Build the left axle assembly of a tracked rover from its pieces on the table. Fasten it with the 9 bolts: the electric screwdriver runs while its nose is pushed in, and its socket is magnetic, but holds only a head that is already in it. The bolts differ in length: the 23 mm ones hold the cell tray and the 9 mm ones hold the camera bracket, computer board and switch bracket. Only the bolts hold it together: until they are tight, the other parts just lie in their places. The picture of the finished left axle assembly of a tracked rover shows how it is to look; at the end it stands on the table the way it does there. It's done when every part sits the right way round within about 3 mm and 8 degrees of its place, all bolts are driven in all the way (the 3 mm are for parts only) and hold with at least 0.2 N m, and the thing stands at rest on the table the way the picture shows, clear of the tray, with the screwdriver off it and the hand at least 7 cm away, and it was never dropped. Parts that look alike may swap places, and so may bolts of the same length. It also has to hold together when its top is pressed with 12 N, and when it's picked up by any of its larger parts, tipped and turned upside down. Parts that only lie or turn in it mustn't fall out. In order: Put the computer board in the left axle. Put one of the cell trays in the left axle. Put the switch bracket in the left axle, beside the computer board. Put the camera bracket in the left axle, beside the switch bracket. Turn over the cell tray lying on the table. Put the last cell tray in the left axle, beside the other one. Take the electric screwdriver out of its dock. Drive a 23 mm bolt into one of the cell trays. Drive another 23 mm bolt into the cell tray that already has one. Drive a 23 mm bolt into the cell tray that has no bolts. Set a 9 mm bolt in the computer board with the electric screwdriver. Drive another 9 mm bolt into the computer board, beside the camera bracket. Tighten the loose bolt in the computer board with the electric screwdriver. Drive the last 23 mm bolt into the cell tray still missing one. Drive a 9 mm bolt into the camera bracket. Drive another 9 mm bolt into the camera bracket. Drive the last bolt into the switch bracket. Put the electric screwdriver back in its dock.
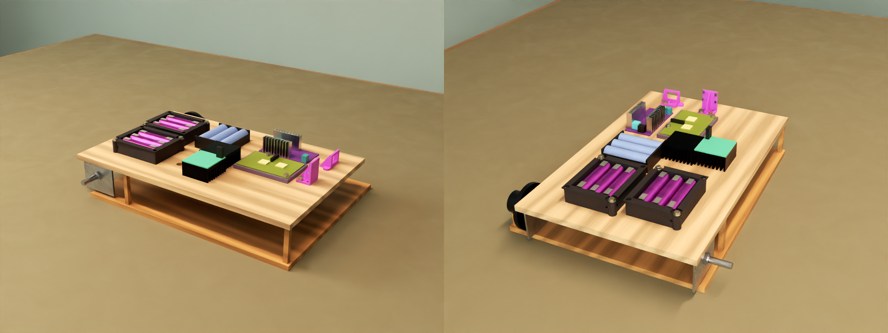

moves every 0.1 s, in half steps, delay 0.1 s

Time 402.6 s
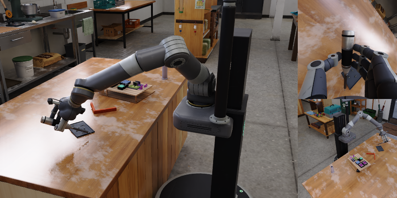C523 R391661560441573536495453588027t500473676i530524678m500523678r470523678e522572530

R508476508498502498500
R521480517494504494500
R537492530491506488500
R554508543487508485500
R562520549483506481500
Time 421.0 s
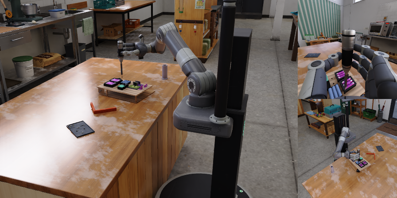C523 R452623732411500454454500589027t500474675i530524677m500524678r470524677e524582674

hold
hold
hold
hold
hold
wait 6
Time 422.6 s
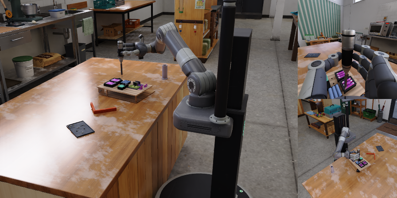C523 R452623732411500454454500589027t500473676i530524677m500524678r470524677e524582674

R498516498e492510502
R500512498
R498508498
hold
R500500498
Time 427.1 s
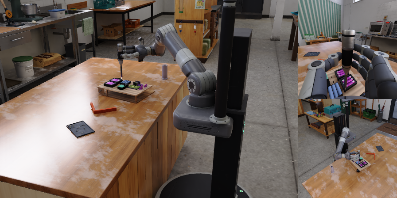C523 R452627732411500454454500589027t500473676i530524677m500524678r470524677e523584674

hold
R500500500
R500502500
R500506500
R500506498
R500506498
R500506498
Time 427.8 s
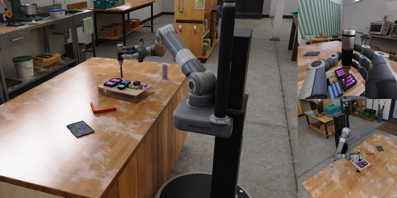C523 R452628732411500454454500589027t500473676i530524677m500524678r470524677e523585675

R500508500
R500506500
R500504498
R500502498
hold
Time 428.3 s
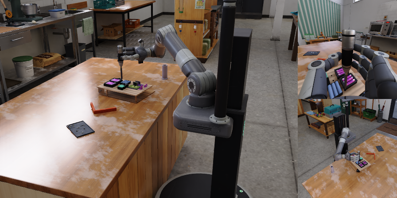C523 R452630731411500454454500589027t500473676i530524677m500524678r470524677e523585675

hold
hold
hold
hold
hold
R500500500r500485494
hold
hold
Rm500487496r500485495
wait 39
R500498500
R500496500
R502494500
hold
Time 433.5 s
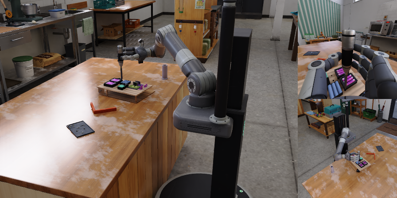C523 R452630732411500454454500589027t500473676i530524677m500524678r470524677e523585675

R500496500
R498502500
hold
R500500498
hold
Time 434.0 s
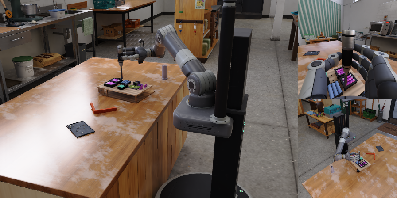C523 R452630732411500454454500589027t500473676i530524677m500524678r470524677e523585675

hold
hold
hold
hold
R500500500
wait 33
Rt500526489
hold
hold
hold
hold
hold
R500502500
hold
R500506500
R500508498
R500508500
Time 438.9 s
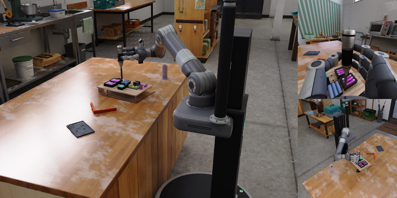C523 R452631732411500454454500589027t500473676i530524677m500524678r470524677e523586675

R500508500
hold
hold
hold
R500508500
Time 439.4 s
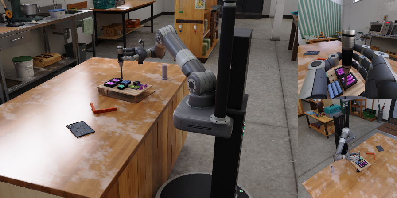C523 R452631731411500454454500589027t500473676i530524677m500524678r470524677e523586675

hold
hold
hold
hold
R500508500
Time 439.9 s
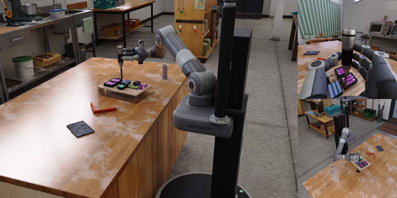C523 R452631731411500454454500589027t500473676i530524677m500524678r470524677e523586675

hold
hold
hold
hold
hold
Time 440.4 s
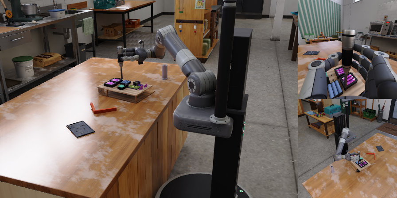C523 R452632731411500454454500589027t500473676i530524677m500524678r470524677e523586676

hold
R500508500
hold
hold
hold
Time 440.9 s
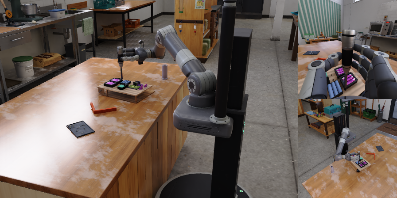C523 R452632731411500454454500589027t500473676i530524677m500524678r470524677e523586676

hold
R500508500
hold
Rr500486496
hold
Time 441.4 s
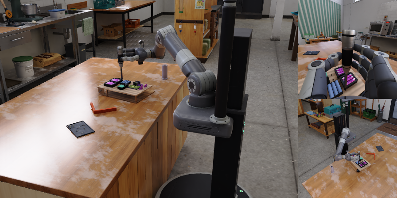C523 R452632731411500454454500589027t500473676i530524677m500524678r470524677e523586676

hold
hold
Rr500485495
hold
hold
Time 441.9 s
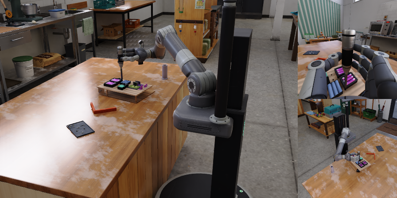C523 R452632731411500454454500589027t500474676i530524677m500524678r470524677e523586676

hold
R502508500t500526490
hold
R500508500
hold
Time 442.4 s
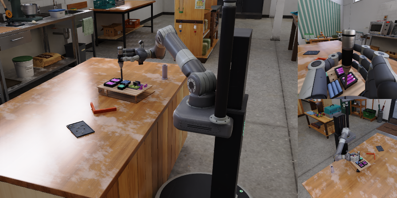C523 R452632731411500454454500589027t500474676i530524677m500524678r470524677e523586676

hold
R500508500
hold
hold
hold
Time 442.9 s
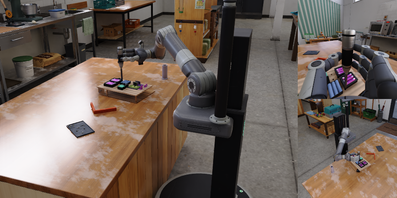C523 R452632731411500454454500589027t500474676i530524677m500524678r470524677e523587676

hold
hold
R500508500
hold
hold
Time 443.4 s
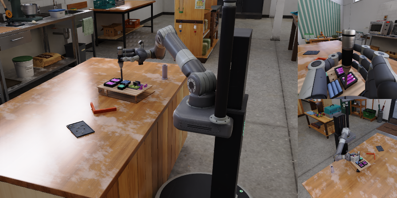C523 R452633731411500454454500589027t500474676i530524677m500524678r470524677e523587676

hold
Rt500525490i500484494m500486495
Rm500485495
hold
hold
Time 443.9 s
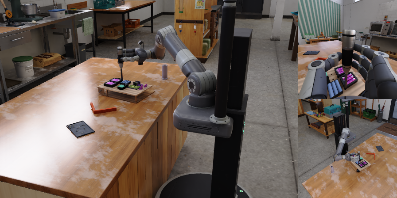C523 R452633731411500454454500589027t500474675i530525677m500525678r470525678e523587676

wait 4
R500502500
R500496500
R500490500
R500484500
R500478500
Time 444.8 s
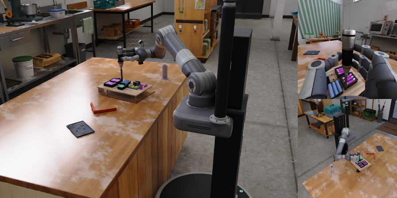C523 R452632731411500454454500589027t500474675i530525677m500525678r470525678e523586675

R500474500
hold
R500496500
hold
hold
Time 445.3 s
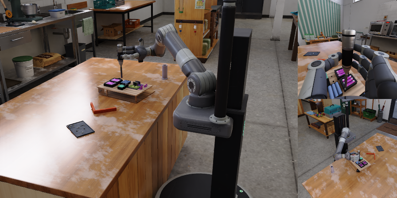C523 R452628732411500454454500589027t500474675i530525677m500525678r470525678e524584675

hold
hold
hold
hold
hold
hold
hold
hold
R500498500
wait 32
Rt500525491
hold
hold
hold
hold
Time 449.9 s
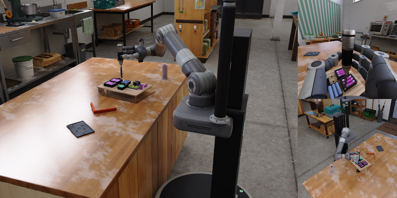C523 R452628732411500454454500589028t500473676i530524677m500524678r470524677e524584675

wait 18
Rt500526490
hold
hold
hold
R500496500
R500494500
R500484498
R498474494e491486488
R489472481502502496500
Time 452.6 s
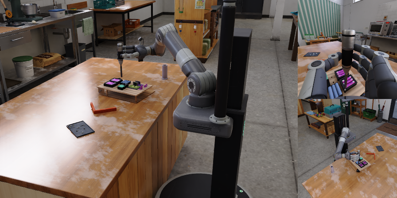C523 R452626732411500454454500589028t500473676i530524677m500524678r470524677e524584674

R474474461506506490500
R459480440507510486500
R448488422507512482500
R442496415509514478500
R442496413509516478500e460434384
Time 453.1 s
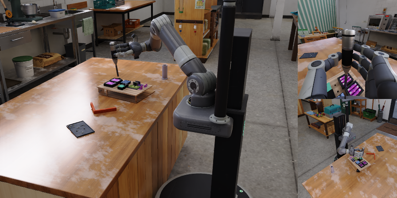C523 R441622717409513462462501592028t500473676i530524677m500524678r470524677e515569658

R444496415507516478500e483436387
R444498417507516476500e503438394
R444500423507518476500i500485495
R442502427505520476500
R443504431503520478500
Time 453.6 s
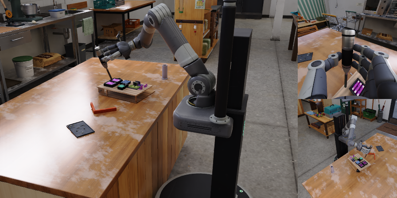C523 R426623695409535479478501597028t500473676i530524677m500524678r470524678e511552628

R445506437503522478500
R445506439503524478500
R445508443501526478500
R448508450501530478500
R452510456499530478500
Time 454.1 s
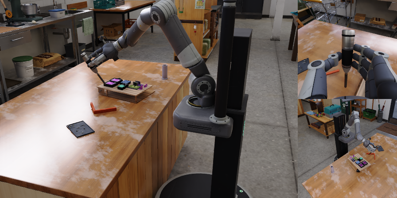C523 R411626679416554499501503600028t500473676i530524677m500524678r470524678e515545605

R454510458497530480500e485508433
R456512460497532482500
R456512460497532482500
R462508464495532484500
R464508466495532484500
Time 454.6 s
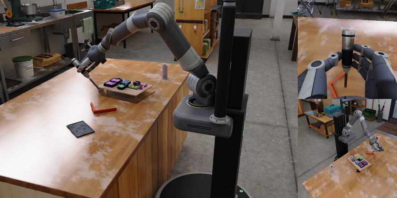C523 R399630668430569519531505595028t500473676i530524677m500524678r470524678e510548586

R468510463493532486500
R472512461493532488500
R480516463494534490500
R484518461494534492500
R486520459494534492500
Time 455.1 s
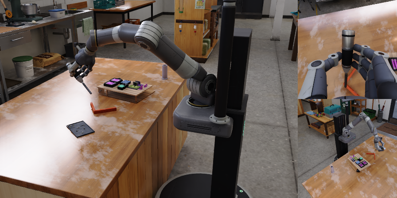C523 R393634658447578534559506580028t500473676i530524677m500524678r470524678e498564566

R490522458494536494500
R494530456494536496500
R496538454494534496500
R498544454494534496500
R500548452492534496500
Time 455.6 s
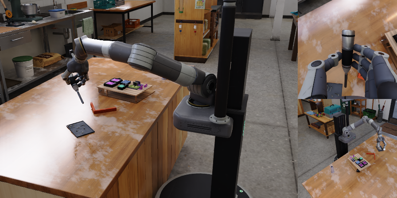C523 R391642646463582544583507556028t500473676i530524677m500524678r470524678e490583551

R502556448492534496500
R504560450492534496500
R504560454492530498500
R506552462494524498500e493550484
R507534476496516498500
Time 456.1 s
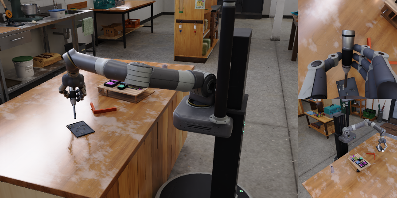C523 R392659632479586546596508527028t500473676i530524677m500524678r470524678e486600544

R503518486498508500500
R502506496
hold
hold
hold
hold
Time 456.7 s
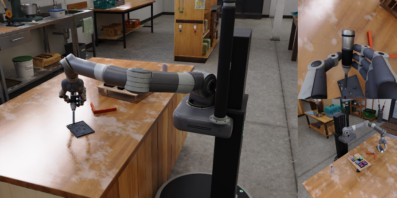C523 R393663630482587546597508522028t500473676i530524677m500524678r470524678e486605542

hold
hold
hold
hold
hold
hold
hold
hold
hold
hold
hold
hold
hold
hold
Ri500486495
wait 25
R494498500498502500500
R486500501
R482506503498502500500
R484508501
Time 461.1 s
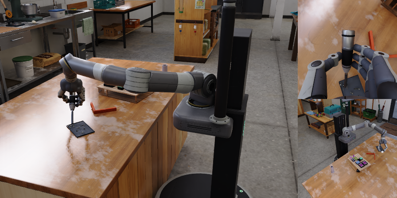C523 R390663630483587546597508521028t500473676i530524677m500524678r470524678e485605544

R490508500
R498506498
R502502498
R502498496
R502498492
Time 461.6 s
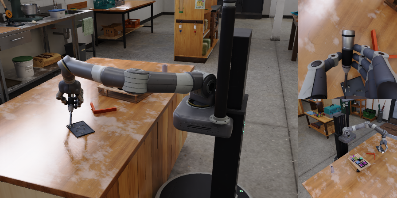C523 R389665629483587545598509520028t500473676i530524677m500524678r470524678e483607545

R504498490
R504498490
R502498490
R500498490500498500500
R496498490500496500500
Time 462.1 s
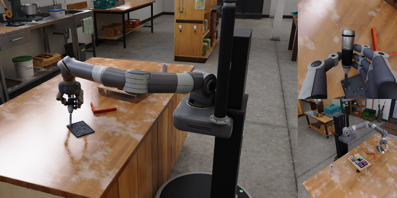C523 R389666627483587545597509521028t500473676i530524677m500524678r470524678e484607544

R491498488500490500500
R485498485500482500500
R485496483500482500500
R489496483500486500500
R491496484500488500500
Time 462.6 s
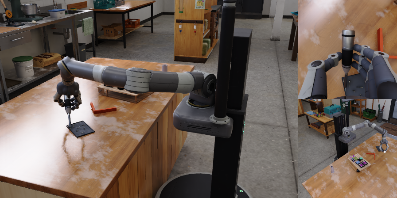C523 R386665623478587543594508532028t500473676i530524677m500524678r470524678e485605543

R493496484500488500500
R499498486
R507500486
R511498485
R513496483
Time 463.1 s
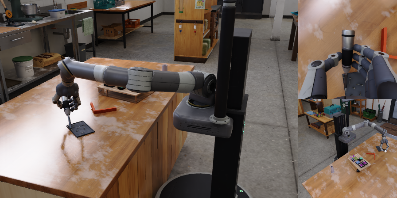C523 R385666619475588541592508539028t500473676i530524677m500524678r470524677e487604541

R513498481
R513498479
R515498481500500500500r500484494
R515498479
R515498481
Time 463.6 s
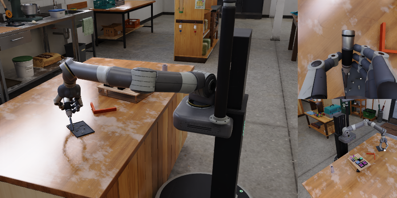C523 R389666614475587541592508539028t500473676i530524677m500524678r470524677e491603537

R513498481i500486496
R515498481
R515498479
R513496481
R511498485
